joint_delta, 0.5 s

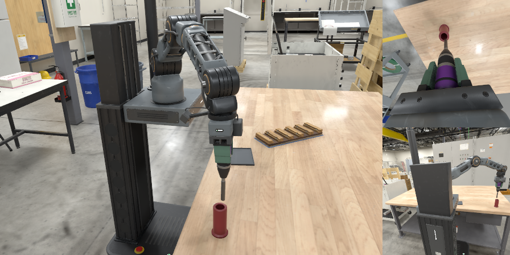R joints 58 56 55 3 67 -60, 389 -515 253, 5 1 -100, -1 100 1, 36. Torso joints 584. Base. Camera 495 -1205 616, -25 89 -38, 97 26 -3

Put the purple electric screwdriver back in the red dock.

R506520463500512490489 B500500500
